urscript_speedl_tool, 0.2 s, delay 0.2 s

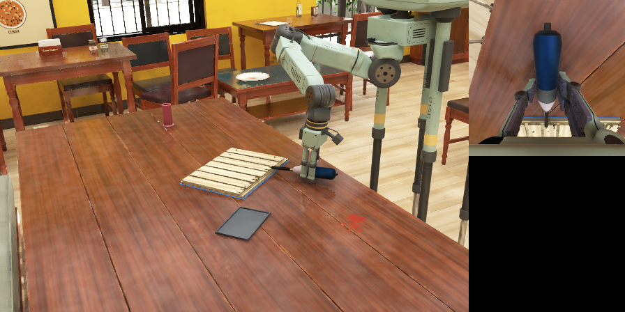R 209 655 1401, -9 99 5, -52 0 -85, 37. Base. Camera 690, -2 39 92, 100 5 0

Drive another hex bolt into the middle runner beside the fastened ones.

speedl(in_tool([-0.007, 0.007, 0.005, 0.00, 0.00, 0.00]), a=5)
rq_move(213)
set_base([0.000, 0.000, 0.00])
